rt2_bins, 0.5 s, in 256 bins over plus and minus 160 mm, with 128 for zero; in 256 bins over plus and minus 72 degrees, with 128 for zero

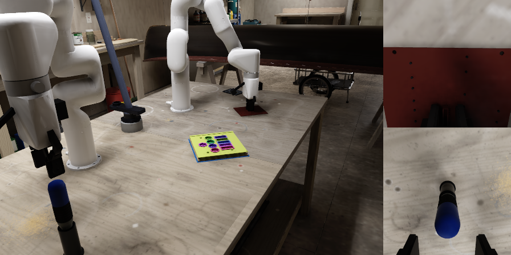R 399 -650 258, 1 0 -100, -99 17 -1, 56. L 403 449 35, 0 0 -100, -68 73 0, 16. Camera 950 -951 555, -50 77 -39, 85 53 -4

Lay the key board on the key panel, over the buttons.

0 128 128 128 128 128 128 95 128 128 128 128 128 128 255
